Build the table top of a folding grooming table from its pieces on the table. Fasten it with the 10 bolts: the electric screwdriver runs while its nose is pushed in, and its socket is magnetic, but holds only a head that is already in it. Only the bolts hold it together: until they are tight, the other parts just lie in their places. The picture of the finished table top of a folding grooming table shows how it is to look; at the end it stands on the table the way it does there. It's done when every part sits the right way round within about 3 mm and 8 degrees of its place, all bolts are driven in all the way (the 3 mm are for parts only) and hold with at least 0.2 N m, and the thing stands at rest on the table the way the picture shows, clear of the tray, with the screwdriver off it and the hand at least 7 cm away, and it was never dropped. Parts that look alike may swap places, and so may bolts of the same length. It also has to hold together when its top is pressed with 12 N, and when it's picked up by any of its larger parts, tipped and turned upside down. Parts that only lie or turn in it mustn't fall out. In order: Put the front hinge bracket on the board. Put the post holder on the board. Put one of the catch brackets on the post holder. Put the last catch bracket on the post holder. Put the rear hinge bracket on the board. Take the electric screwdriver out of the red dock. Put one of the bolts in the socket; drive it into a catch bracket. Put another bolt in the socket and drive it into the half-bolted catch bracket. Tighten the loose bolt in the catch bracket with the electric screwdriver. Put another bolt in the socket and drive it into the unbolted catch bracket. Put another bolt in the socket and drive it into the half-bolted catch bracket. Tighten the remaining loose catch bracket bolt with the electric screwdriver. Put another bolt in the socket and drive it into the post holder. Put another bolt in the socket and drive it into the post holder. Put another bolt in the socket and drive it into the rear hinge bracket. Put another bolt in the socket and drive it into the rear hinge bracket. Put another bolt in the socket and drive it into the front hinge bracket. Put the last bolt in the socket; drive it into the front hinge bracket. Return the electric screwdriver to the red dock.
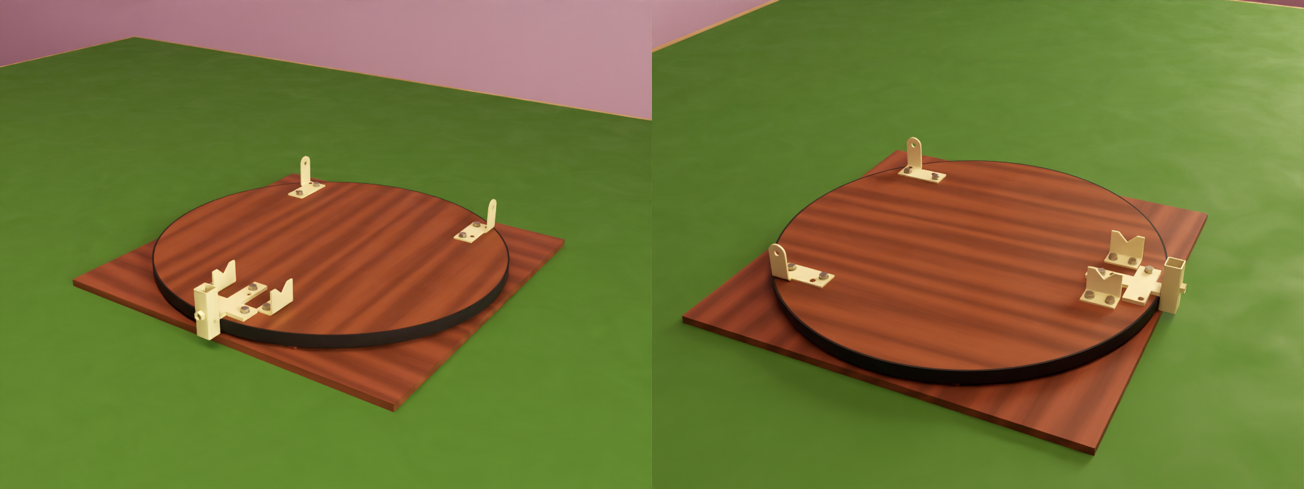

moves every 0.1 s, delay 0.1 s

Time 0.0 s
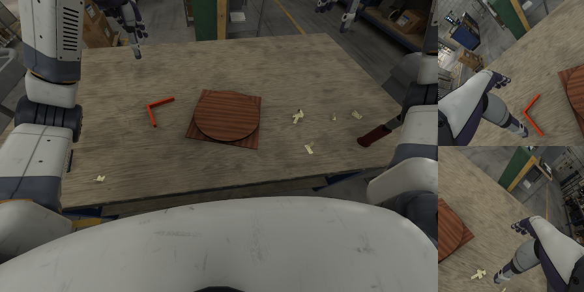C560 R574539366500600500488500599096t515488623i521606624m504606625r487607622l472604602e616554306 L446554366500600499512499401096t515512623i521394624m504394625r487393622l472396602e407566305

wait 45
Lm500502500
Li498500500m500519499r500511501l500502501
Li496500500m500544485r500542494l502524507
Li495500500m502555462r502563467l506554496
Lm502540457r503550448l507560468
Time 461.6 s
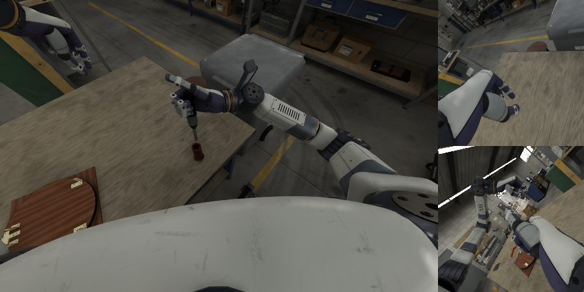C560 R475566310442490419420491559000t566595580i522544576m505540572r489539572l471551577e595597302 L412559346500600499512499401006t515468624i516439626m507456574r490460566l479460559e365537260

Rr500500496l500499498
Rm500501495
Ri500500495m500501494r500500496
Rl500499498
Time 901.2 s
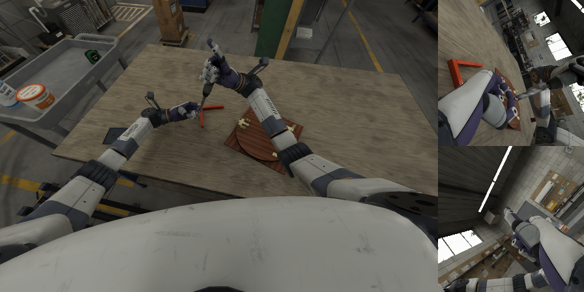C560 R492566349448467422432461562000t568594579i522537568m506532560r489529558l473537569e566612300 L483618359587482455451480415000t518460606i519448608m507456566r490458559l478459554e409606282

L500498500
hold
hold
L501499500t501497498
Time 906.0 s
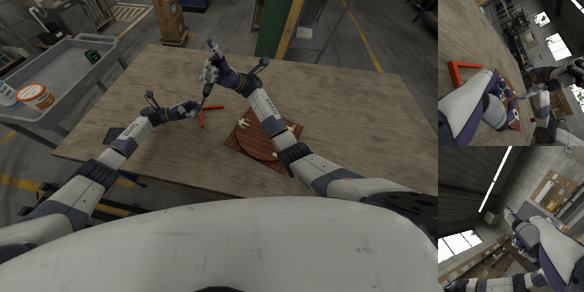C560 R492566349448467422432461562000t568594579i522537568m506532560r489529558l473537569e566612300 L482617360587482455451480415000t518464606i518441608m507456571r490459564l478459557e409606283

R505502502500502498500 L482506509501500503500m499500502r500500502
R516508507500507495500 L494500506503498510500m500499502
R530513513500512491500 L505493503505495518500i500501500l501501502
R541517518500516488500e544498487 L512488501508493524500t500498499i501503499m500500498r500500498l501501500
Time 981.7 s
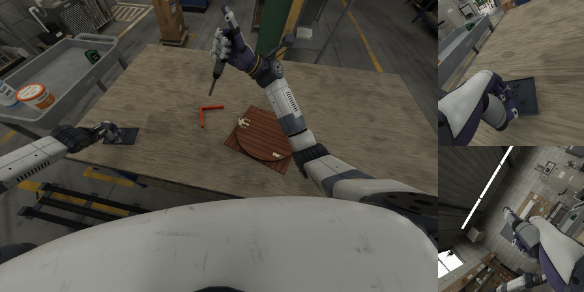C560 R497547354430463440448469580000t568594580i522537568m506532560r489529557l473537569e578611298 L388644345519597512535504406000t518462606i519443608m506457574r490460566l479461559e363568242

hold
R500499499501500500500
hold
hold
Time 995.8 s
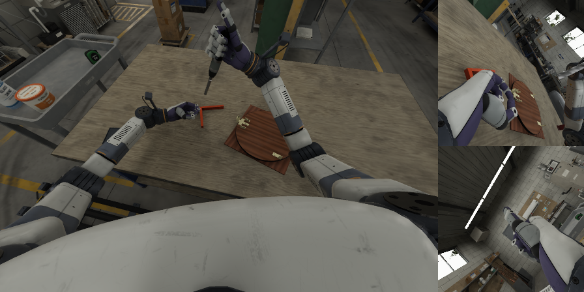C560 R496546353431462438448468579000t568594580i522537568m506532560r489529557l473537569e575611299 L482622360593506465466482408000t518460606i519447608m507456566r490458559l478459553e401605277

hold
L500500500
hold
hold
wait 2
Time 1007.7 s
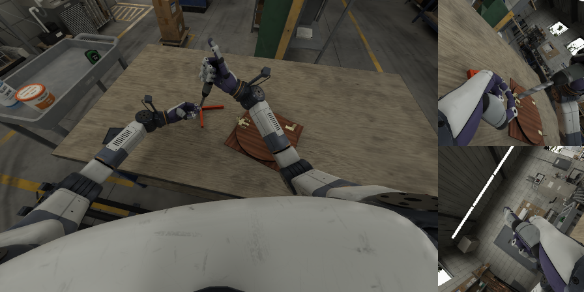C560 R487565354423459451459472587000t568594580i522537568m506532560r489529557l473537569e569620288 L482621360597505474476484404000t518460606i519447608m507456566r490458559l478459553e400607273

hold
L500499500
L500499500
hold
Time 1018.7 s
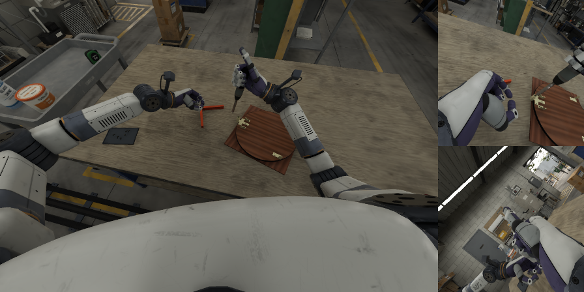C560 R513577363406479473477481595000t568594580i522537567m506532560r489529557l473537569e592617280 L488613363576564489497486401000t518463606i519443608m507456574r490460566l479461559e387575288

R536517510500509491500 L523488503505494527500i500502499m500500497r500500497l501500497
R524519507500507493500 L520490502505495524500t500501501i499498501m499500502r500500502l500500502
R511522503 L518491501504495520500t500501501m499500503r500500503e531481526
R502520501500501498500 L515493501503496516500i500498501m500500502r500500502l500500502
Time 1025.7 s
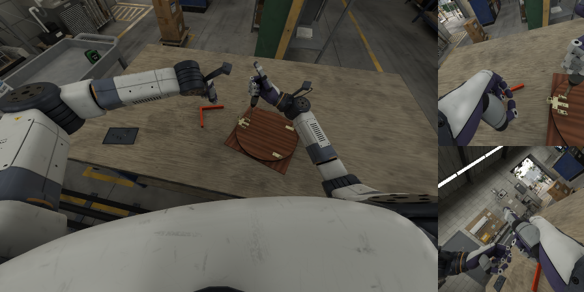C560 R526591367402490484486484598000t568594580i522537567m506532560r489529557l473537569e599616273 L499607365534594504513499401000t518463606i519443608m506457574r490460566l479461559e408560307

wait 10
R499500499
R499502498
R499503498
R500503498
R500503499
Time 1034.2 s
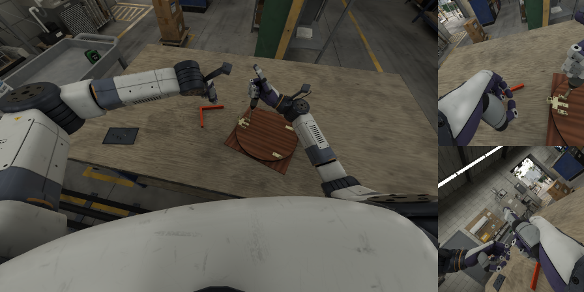C560 R526593366402490484486484598000t568594580i522537567m506532560r489529557l473537569e598617272 L499607365534594504513499401000t518463606i519443608m506457574r490460566l479461559e408560307

R500502500
hold
R500501500
R500501499
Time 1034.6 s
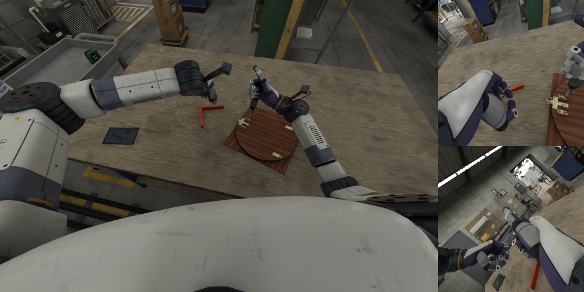C560 R526594366402490485486484598000t568594580i522537567m506532560r489529557l473537569e598617272 L499607365534594504513499401000t518463606i519443608m506457574r490460566l479461559e408560307

R500502499
hold
hold
R500499500
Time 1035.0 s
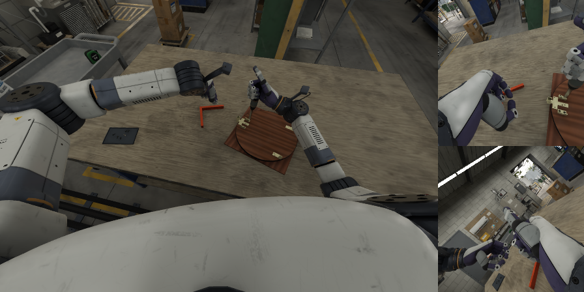C560 R526595366402490485486483598000t568594580i522537567m506532560r489529557l473537569e598617272 L499607365534594504513499401000t518463606i519443608m506457574r490460566l479461559e408560307

hold
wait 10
R501499501
R501500502
R501501501
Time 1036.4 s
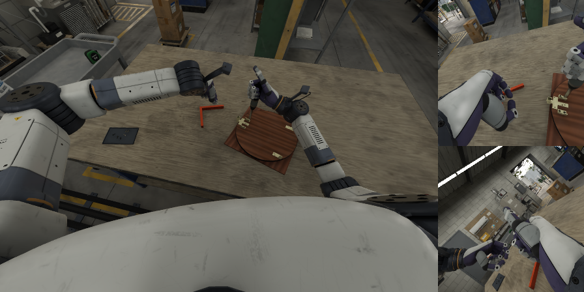C560 R526595367402490485486484598000t568594580i522537567m506532560r489529557l473537569e598617272 L499607365534594504513499401000t518463606i519443608m506457574r490460566l479461559e408560307

R500502500
R500502500
R500501500
hold
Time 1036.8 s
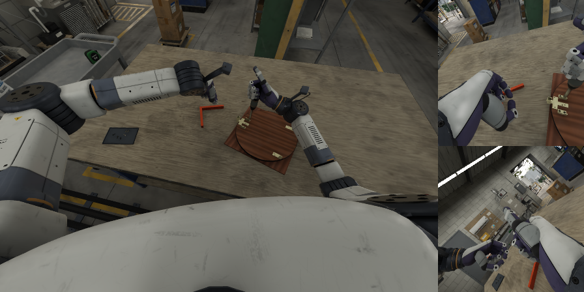C560 R526596367402490484486483598000t568594580i522537567m506532560r489529557l473537569e597618272 L499607365534594504513499401000t518463606i519443608m506457574r490460566l479461559e408560307

hold
hold
hold
hold
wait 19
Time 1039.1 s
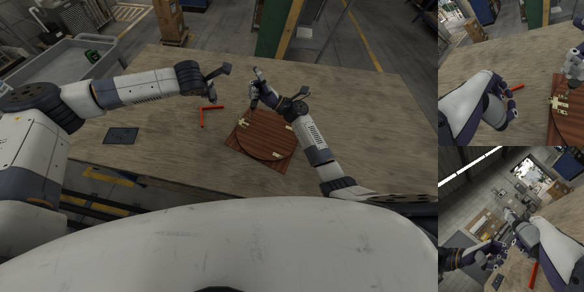C560 R526596367402490484486483598000t568594580i522537567m506532560r489529557l473537569e597618272 L499607365534594504513499401000t518463606i519443608m506457574r490460566l479461559e408560307

hold
hold
hold
hold
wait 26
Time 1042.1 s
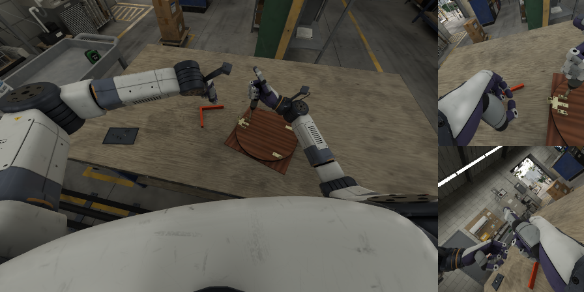C560 R526596367402490484486483598000t568594580i522537567m506532560r489529557l473537569e597618272 L499607365534594504513499401000t518463606i519443608m506457574r490460566l479461559e408560307

hold
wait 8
R500501500
R500502500
R500503500
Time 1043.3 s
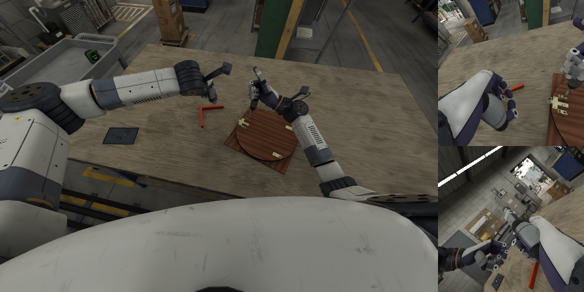C560 R526596367402490484486483598000t568594580i522537567m506532560r489529557l473537569e597618272 L499607365534594504513499401000t518463606i519443608m506457574r490460566l479461559e408560307

R500505500
R500506500
hold
R500505501
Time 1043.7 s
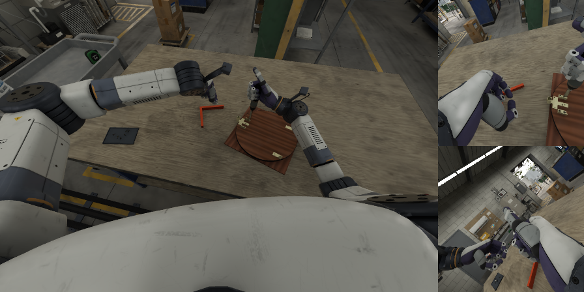C560 R526596367402491484486483598000t568594580i522537567m506532560r489529557l473537569e597618272 L499606365534594504513500401000t518463606i519443608m506457574r490460566l479461559e408560307

hold
R501504501
hold
R502504501
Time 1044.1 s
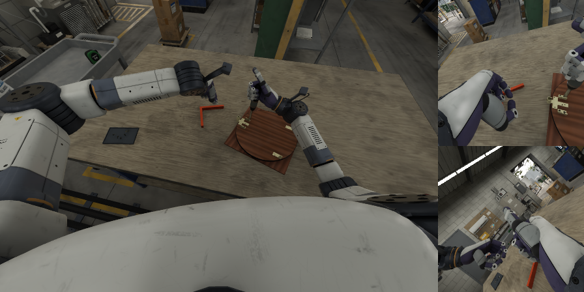C560 R526597367402491484486483598000t568594580i522537567m506532560r489529557l473537569e597618272 L499606365534594504513500401000t518463606i519443608m506457574r490460566l479461559e408560307

hold
R501505501
hold
hold
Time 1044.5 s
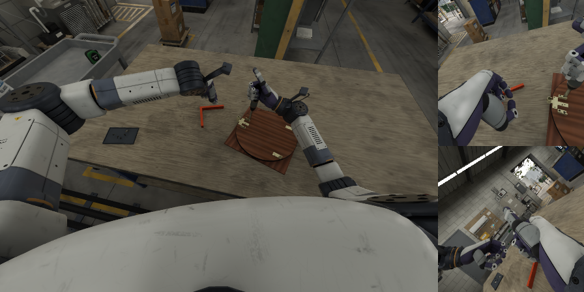C560 R526597367402491484486483598000t568594580i522537567m506532560r489529557l473537569e597618272 L499606365534594504513500401000t518463606i519443608m506457574r490460566l479461559e408560307

hold
hold
hold
hold
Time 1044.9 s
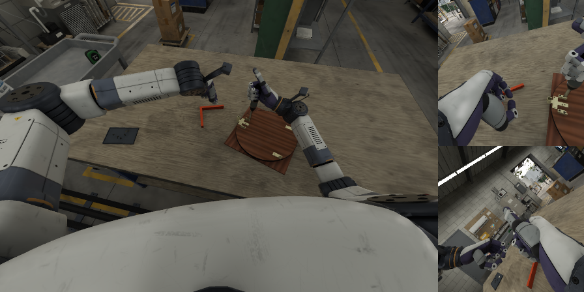C560 R526597367402491484486483598000t568594580i522537567m506532560r489529557l473537569e597618272 L499606365534594504513500401000t518463606i519443608m506457574r490460566l479461559e408560307

hold
R501504501
hold
R501505501
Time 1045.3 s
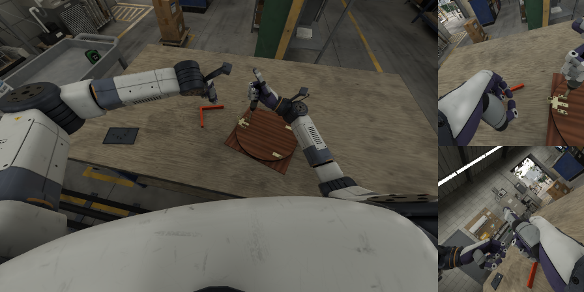C560 R526597367402491484486483598000t568594580i522537567m506532560r489529557l473537569e597618272 L499606365534594504513500401000t518463606i519443608m506457574r490460566l479461559e408560307

hold
hold
hold
hold
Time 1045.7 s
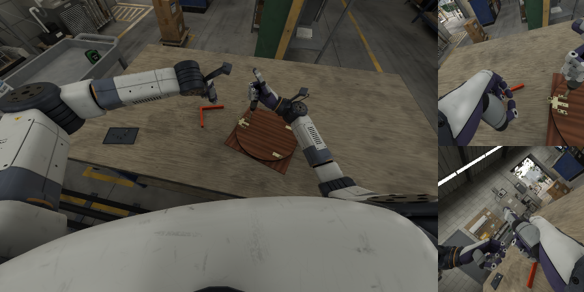C560 R526597367402491484486483598000t568594580i522537567m506532560r489529557l473537569e597618272 L499606365534594504513500401000t518463606i519443608m506457574r490460566l479461559e408560307

hold
hold
hold
hold
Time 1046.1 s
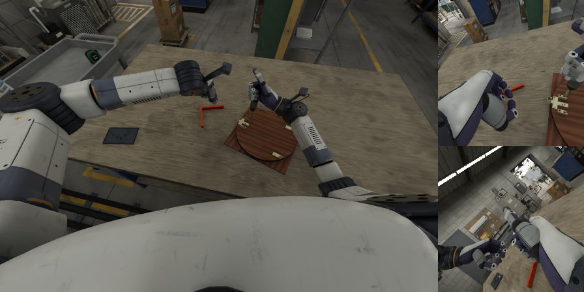C560 R526597367402491484486483598000t568594580i522537567m506532560r489529557l473537569e597618272 L499606365534594504513500401000t518463606i519443608m506457574r490460566l479461559e408560307

hold
R501504500
Re501499499
hold
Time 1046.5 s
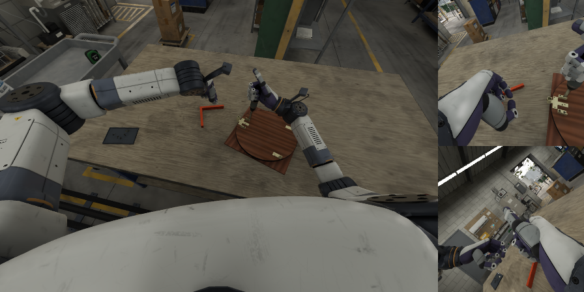C560 R526597367402491484486483598000t568594580i522537567m506532560r489529557l473537569e597618272 L499606365534594504513500401000t518463606i519443608m506457574r490460566l479461559e408560307

R501504501
hold
hold
Ri500500496l500500496
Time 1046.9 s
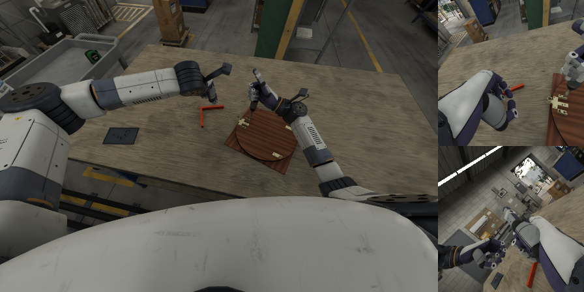C560 R527598367402491484486483597000t568594579i522537567m506532560r489529557l473537569e597618272 L499607365534594504513500401000t518463606i519443608m506457574r490460566l479461559e408560307

hold
hold
hold
hold
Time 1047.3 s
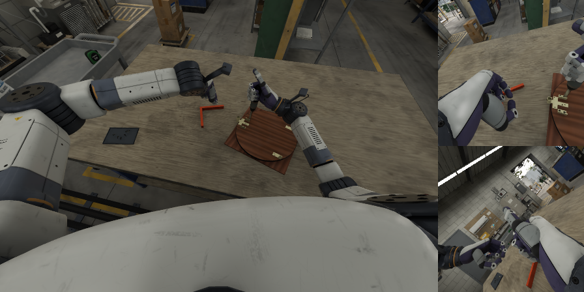C560 R526598367402491484486483598000t568594579i522537567m506532560r489529557l473536568e597618272 L499607365534594504513500401000t518463606i519443608m506457574r490460566l479461559e408560307

hold
hold
hold
hold
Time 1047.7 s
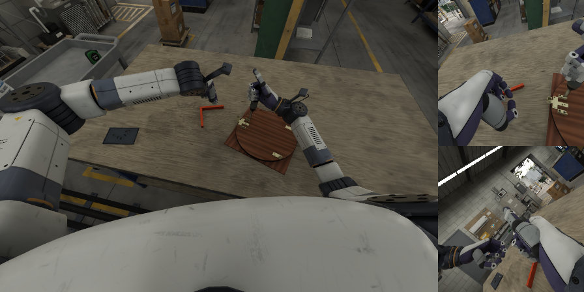C560 R526598367402491484486483598000t568594579i522537567m506532560r489529557l473536568e597618272 L499607365534594504513500401000t518463606i519443608m506457574r490460566l479461559e408560307

R501502500
R501500500
R501499501
R501499501
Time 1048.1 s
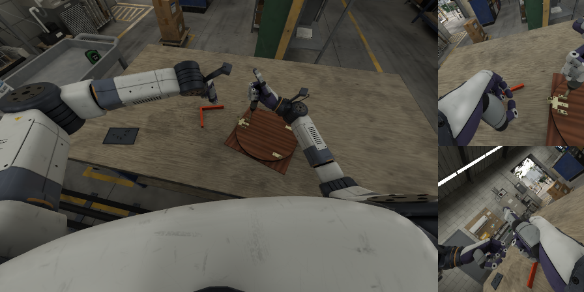C560 R526597367402491484486483598000t568594579i522537567m506532560r489529557l473536568e597618272 L499607365534594504513500401000t518463606i519443608m506457574r490460566l479461559e408560307

hold
hold
hold
hold
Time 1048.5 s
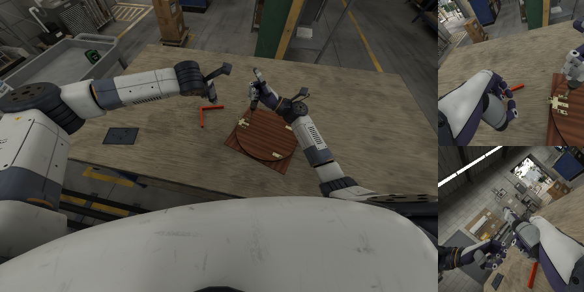C560 R527597367402490484486483598000t568594579i522537567m506532560r489529557l473536568e597618272 L499607365534594504513499401000t518463606i519443608m506457574r490460566l479461559e408560307

hold
hold
hold
hold
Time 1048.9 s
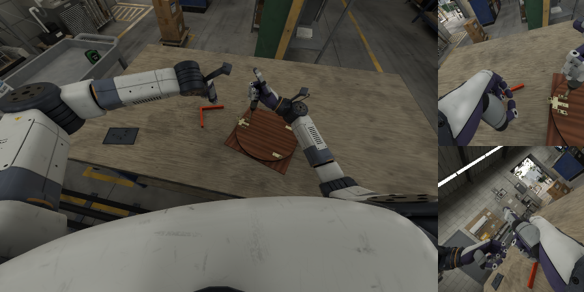C560 R527597367402490484486483598000t568594579i522537567m506532560r489529557l473536568e597618272 L499607365534594504513499401000t518463606i519443608m506457574r490460566l479461559e408560307

hold
hold
hold
hold
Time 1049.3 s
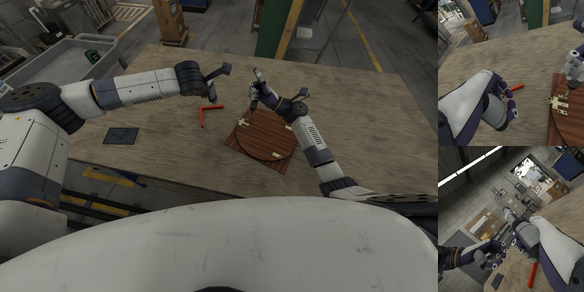C560 R527597367402490484486483598000t568594579i522537567m506532560r489529557l473536568e597618272 L499607365534594504513499401000t518463606i519443608m506457574r490460566l479461559e408560307

hold
R500500500
R500498500
R500496500
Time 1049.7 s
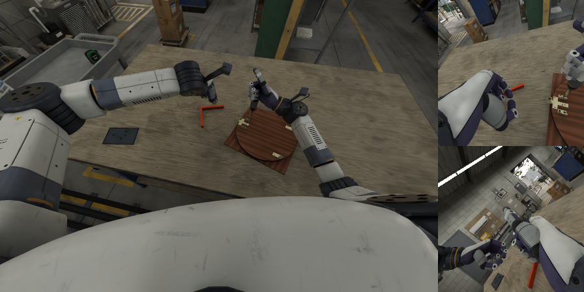C560 R526597367402490484486483598000t568594579i522537567m506532560r488529557l473536568e597618272 L499607365534594504513499401000t518463606i519443608m506457574r490460566l479461559e408560307

R500493499
R499491499
R497493500
R496496502
